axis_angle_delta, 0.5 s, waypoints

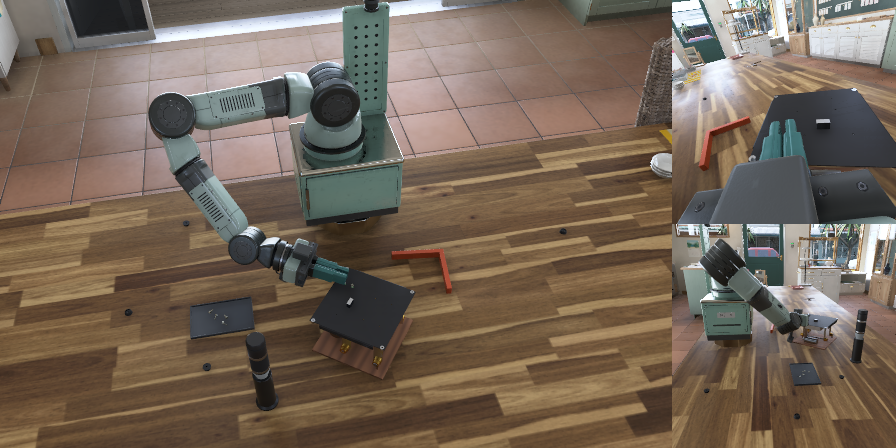R 349 -76 139, 45 88 -16, 89 -45 1, 6. Camera 1272 -223 1213, -71 11 -70, 18 98 -3

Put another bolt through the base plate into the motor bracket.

position: 0.0 0.0 -0.2; rotation: -0.80 0.60 -0.01 0.1; gripper: 0.0
